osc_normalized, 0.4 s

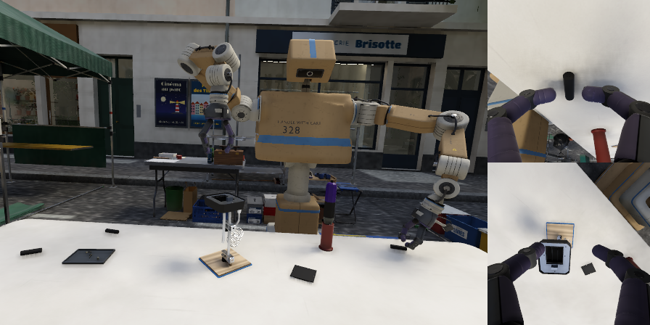R 350 -339 333, 1 0 -100, -64 77 0, 59, tips 0 -38 146, 0 37 146. L 317 327 22, -10 -40 -91, 97 -25 0, 28, tips 0 23 130, 0 -22 130. Base. Camera 1158 -224 409, -99 -3 -14, -4 100 4

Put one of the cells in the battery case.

[0.000, 0.000, 0.000, 0.000, 0.000, 0.000, 0.06, 0.000, 0.000, 0.000, 0.000, 0.000, 0.000, -0.001, 0.004, -0.100, 0.003, -0.003, -0.008, 0.55, 0.000, 0.000, 0.000, 0.000, 0.000, 0.000, 0.000, 0.000, 0.000]
